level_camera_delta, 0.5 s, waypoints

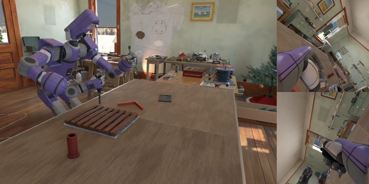R -214 259 1200, 44 -31 84, 87 -9 -48, 0, tips 66 95 79, 21 34 77, 5 30 65, -11 29 62. L -85 188 1364, -62 7 -78, -79 -6 61, 2, tips 17 -35 107, 18 -60 108, 7 -44 74, -10 -41 66. Base. Camera 1237, 1 29 96, 100 -2 0

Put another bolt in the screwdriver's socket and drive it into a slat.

R498503500500500500500t497501500i500500496m500503496r500502499 L500500500500498500501t500500500i500500501m500500500r500500500
